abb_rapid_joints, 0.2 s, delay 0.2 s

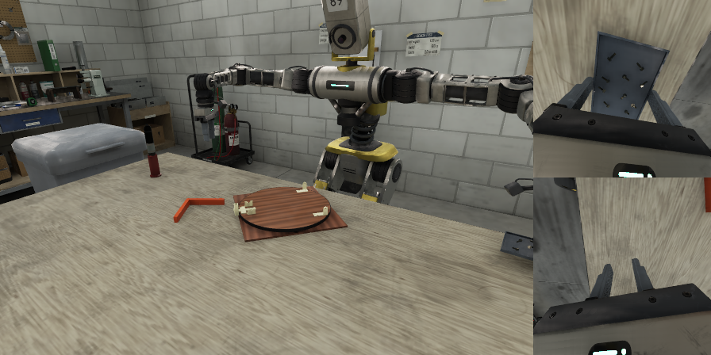R joints 104 68 -104 96 -85 89 91, 441 -379 172, 0 0 -100, 90 44 0, 35. L joints 78 92 -99 66 -80 71 -113, 293 665 48, 0 0 -100, -100 -8 0, 96. Torso joints 361. Base. Camera 1145 658 481, -65 -66 -37, -70 71 -4
T_ROB_R: MoveAbsJ [104.3,68.4,-103.5,95.8,-84.6,89.4,90.7], vmax, fine, tool0;
T_ROB_R: g_MoveTo 34.7;
T_ROB_L: MoveAbsJ [77.8,91.8,-99.4,65.8,-80.4,70.7,-112.9], vmax, fine, tool0;
T_ROB_L: g_MoveTo 95.7;
Set_torso [361.3];
Set_base [0.0,0.0,0.0];

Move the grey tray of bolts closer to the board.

T_ROB_R: MoveAbsJ [104.2,68.6,-103.5,95.8,-84.7,89.3,90.6], vmax, fine, tool0;
T_ROB_L: MoveAbsJ [78.4,92.4,-98.3,66.5,-81.3,72.1,-112.5], vmax, fine, tool0;
T_ROB_L: g_MoveTo 85.8;
